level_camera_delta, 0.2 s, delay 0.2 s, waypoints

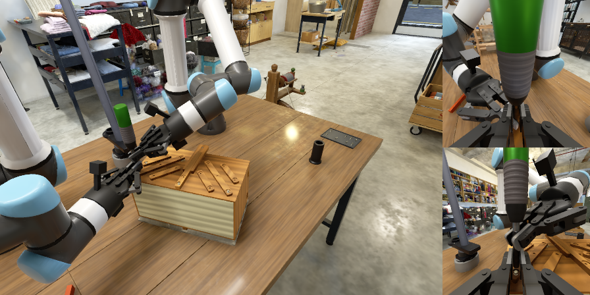R -244 414 513, 30 0 95, 95 0 -30, 9. L -227 378 533, -83 43 -34, -38 0 93, 9. Camera 619, -1 57 82, 100 3 0

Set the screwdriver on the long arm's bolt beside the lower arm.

R499505499499499501491 L499504501501499500491
